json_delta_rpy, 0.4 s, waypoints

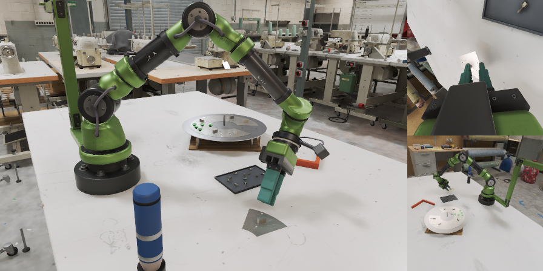R 262 -335 33, -57 -22 -79, 74 27 -61, 20. Camera -172 -743 401, 51 79 -35, 84 -54 1

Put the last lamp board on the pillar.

{"arm": {"position": {"x": -10.3, "y": -1.6, "z": 24.4}, "rotation": {"roll": -5.0, "pitch": -11.7, "yaw": -23.6}, "grip": 0.31}}
